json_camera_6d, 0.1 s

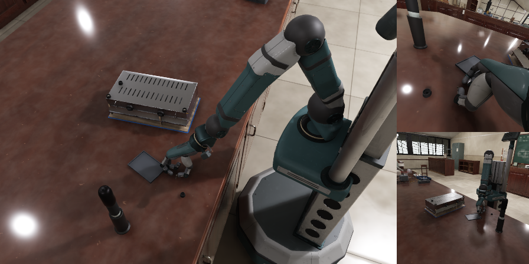R -77 150 1094, -11 90 42, -96 -21 19, 6, tips 17 32 106, 18 62 108, 7 43 74. Base. Camera 944, -1 -63 -78
{"arm": {"position": [-0.077, 0.150, 1.094], "rotation": [-0.258, 0.379, -0.889, -0.959, -0.209, 0.189], "gripper": 0.006, "thumb": [0.017, 0.032, 0.106], "index": [0.018, 0.062, 0.108], "middle": [0.007, 0.043, 0.074]}, "base": [0.000, 0.000, 0.000]}

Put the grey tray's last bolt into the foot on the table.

{"arm": {"position": [-0.073, 0.132, 1.091], "rotation": [-0.284, 0.364, -0.887, -0.950, -0.230, 0.210], "gripper": 0.006, "thumb": [0.017, 0.032, 0.106], "index": [0.018, 0.062, 0.108], "middle": [0.007, 0.044, 0.074]}, "base": [0.000, 0.000, 0.000]}
